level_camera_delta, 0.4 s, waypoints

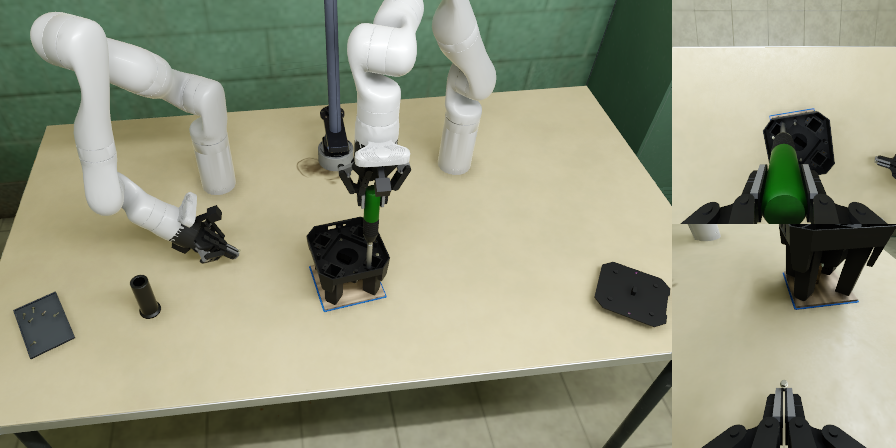R -259 1064 910, 71 70 8, 11 0 -99, 2. L 65 791 812, -1 100 0, -99 -1 -11, 31. Camera 1121, 0 73 68, 100 1 0

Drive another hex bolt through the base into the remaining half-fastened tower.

R500500500500500500498 L500500500501500500490
